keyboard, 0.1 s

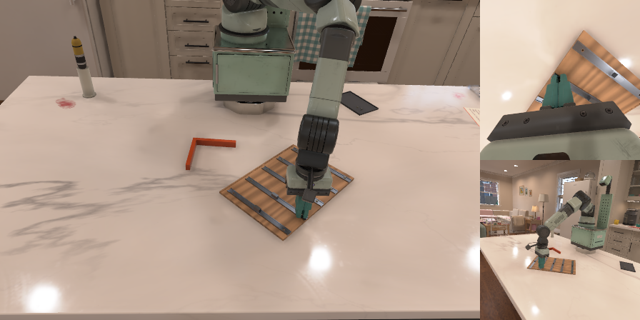R 175 624 591, 0 100 0, -100 0 0, 5. Camera 649, 3 62 78, 100 -4 0

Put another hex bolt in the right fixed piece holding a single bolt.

> f1 w1 z15
